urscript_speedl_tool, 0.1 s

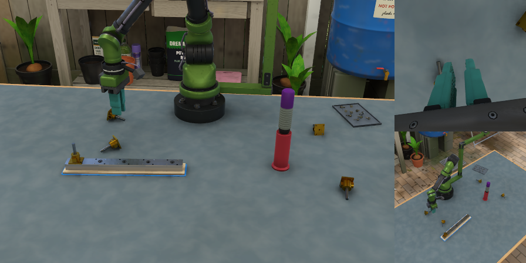R -246 603 1196, 0 100 0, -28 0 -96, 17. Camera 668, 0 50 87, 100 1 0

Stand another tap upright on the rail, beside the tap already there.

speedl(in_tool([0.006, -0.107, 0.081, 0.00, -0.03, 0.07]), a=5)
rq_move(208)
